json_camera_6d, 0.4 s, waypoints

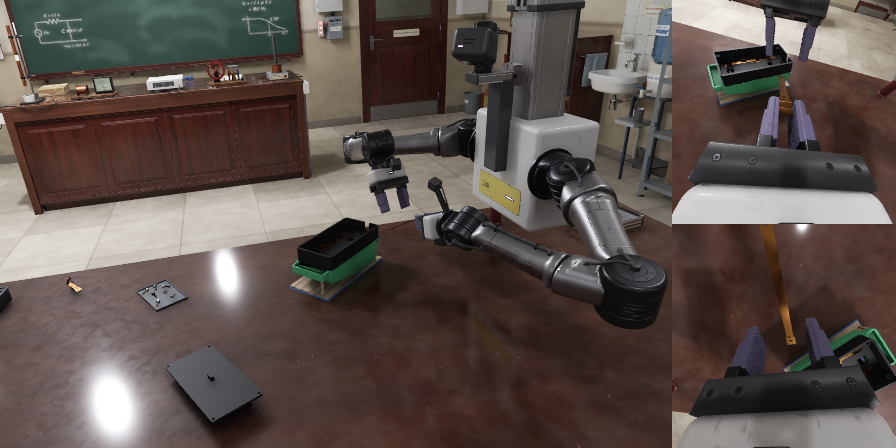R 159 -49 1378, 25 96 -6, -91 21 -36, 51. L 217 -6 1254, -38 -9 92, 91 -18 36, 15. Base. Camera 779, -6 -91 -41
{"right": {"position": [0.159, -0.049, 1.378], "rotation": [0.338, -0.151, -0.929, -0.906, 0.215, -0.364], "gripper": 0.051}, "left": {"position": [0.217, -0.006, 1.254], "rotation": [-0.136, -0.979, -0.151, 0.914, -0.183, 0.361], "gripper": 0.015}, "base": [0.000, 0.000, 0.000]}

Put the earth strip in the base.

{"right": {"position": [0.159, -0.048, 1.376], "rotation": [0.337, -0.152, -0.929, -0.906, 0.214, -0.364], "gripper": 0.048}, "left": {"position": [0.216, -0.007, 1.257], "rotation": [-0.130, -0.977, -0.170, 0.915, -0.185, 0.359], "gripper": 0.000}, "base": [0.000, 0.000, 0.000]}
